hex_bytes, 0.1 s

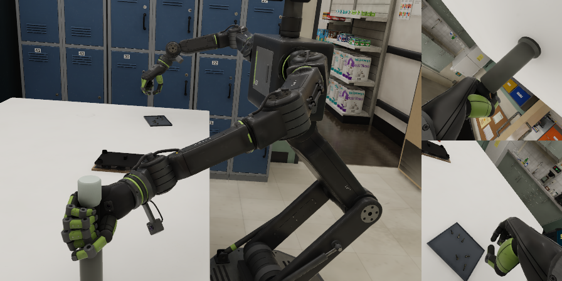R -233 401 1781, 0 100 0, -85 0 -53, 1, tips 18 35 106, 18 59 108, 7 44 75, -10 40 66, -21 39 60. L -174 371 547, 4 7 -100, 98 -19 2, 0, tips 35 -63 104, 20 -38 72, 5 -38 72, -10 -34 70, -22 -34 69. Base. Camera 507, 2 31 95, 100 -7 0

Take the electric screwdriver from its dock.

800800800800800800FE28008008008008008008008008008008008008008008007B680F7FF800800800FFF8067EA7F88007F37F08027F67EF8007F47F0800800800800800800
